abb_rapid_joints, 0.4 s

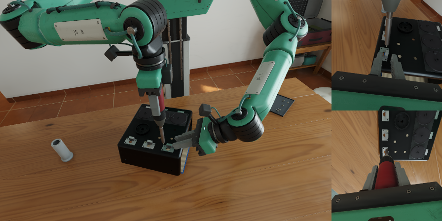R joints 73 39 -76 100 77 -95 -16, 596 -181 313, 0 1 -100, -96 26 0, 36. L joints 59 6 -81 51 -56 61 -98, 614 -133 163, -32 -79 -53, -90 42 -10, 19. Torso joints 785. Camera 963 -194 624, -74 7 -67, 16 98 -8
T_ROB_R: MoveAbsJ [72.7,38.8,-75.7,99.6,77.2,-95.0,-16.1], vmax, fine, tool0;
T_ROB_R: g_MoveTo 36.3;
T_ROB_L: MoveAbsJ [59.2,6.2,-81.4,50.8,-55.7,61.4,-97.7], vmax, fine, tool0;
T_ROB_L: g_MoveTo 19.3;
Set_torso [784.9];

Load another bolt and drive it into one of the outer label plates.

T_ROB_R: MoveAbsJ [72.2,38.9,-75.9,99.7,76.7,-94.4,-16.2], vmax, fine, tool0;
T_ROB_R: g_MoveTo 0.4;
T_ROB_L: MoveAbsJ [59.2,6.3,-81.4,50.9,-55.7,61.4,-97.7], vmax, fine, tool0;
